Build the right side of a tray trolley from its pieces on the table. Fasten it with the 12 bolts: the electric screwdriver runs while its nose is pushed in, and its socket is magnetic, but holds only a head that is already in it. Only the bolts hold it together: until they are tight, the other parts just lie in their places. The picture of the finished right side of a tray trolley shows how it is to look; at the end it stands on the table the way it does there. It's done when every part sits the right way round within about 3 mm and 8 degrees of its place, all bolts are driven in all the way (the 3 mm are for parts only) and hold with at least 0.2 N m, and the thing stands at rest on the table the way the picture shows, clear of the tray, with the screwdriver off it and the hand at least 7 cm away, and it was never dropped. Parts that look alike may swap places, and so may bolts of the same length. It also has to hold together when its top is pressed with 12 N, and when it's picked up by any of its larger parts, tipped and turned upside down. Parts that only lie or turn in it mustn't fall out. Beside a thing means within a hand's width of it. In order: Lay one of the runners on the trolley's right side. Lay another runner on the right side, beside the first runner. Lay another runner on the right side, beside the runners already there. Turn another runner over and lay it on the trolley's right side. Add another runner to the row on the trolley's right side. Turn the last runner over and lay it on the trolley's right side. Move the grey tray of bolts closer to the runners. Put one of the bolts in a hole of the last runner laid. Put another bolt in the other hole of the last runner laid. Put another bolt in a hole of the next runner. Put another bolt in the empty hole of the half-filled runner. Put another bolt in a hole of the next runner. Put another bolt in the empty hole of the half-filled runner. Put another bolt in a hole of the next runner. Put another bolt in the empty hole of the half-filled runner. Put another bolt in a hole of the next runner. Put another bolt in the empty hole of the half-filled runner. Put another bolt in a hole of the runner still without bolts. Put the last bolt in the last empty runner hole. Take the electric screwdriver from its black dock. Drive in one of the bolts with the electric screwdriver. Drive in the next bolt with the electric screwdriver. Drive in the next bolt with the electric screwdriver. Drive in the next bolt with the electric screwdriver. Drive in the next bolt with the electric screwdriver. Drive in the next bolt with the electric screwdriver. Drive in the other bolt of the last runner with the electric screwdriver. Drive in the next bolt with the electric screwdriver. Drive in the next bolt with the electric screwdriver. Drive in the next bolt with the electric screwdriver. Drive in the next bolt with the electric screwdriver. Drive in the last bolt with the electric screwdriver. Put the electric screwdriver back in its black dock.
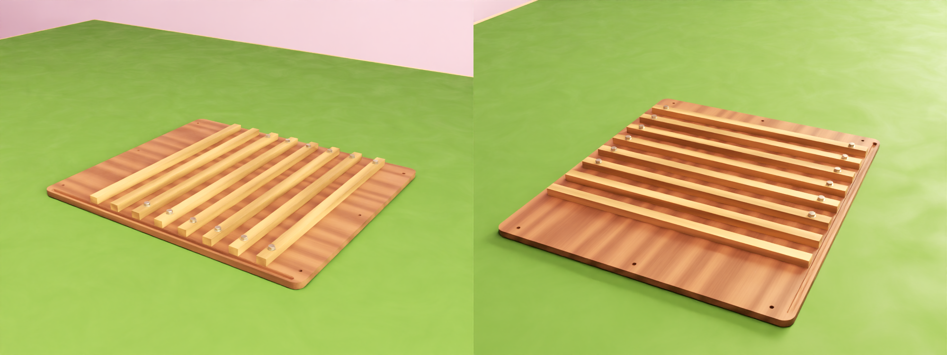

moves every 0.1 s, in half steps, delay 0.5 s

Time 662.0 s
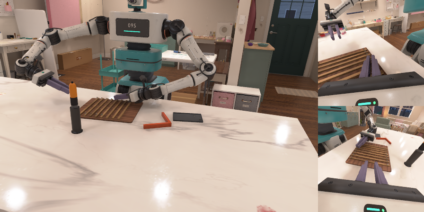C521 R389599551590544494493500400025e343538622 L443614575415529545547500588006e568569564

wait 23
L500500500500500500515
L500500500500500500507
hold
hold
hold
hold
L502494499
L507470496499500498500
L519452488498498492510
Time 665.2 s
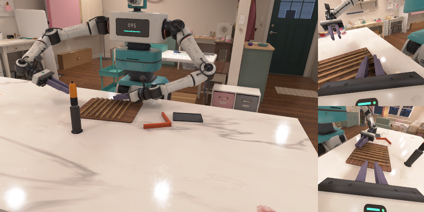C521 R389599551590544494493500400025e343538622 L443614575415529545547500588013e568569564

L552468471495494483500
L583490459492494473500
L600502451490492470500
L604508452492492467500
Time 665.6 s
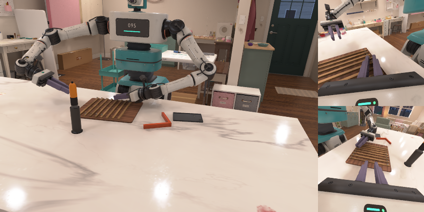C521 R389599551590544494493500400025e343538622 L443611575416529545547500588013e569567563

L604510452492492467500
L602512453492492467500
L601512453490492468500
L602512451489492466500
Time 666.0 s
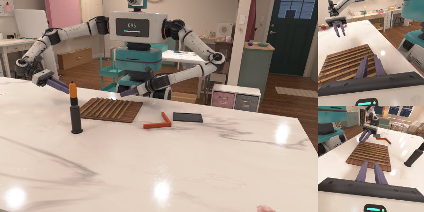C521 R389599551590544494493500400025e343538622 L457607568419544539543498590023e578556562

L602508451491492465500
L603508448492492467500
L604506450490492468500
L602504453490492468500
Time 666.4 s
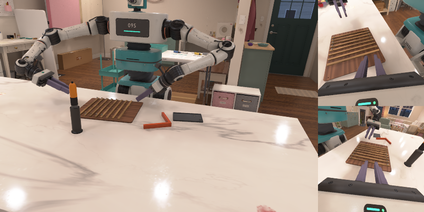C521 R389599551590544494493500400025e343538622 L480609557431565530535494593023e589541566

L602504453491492465500
L604504450491492465500
L606502450489492466500
L606502451490492468500
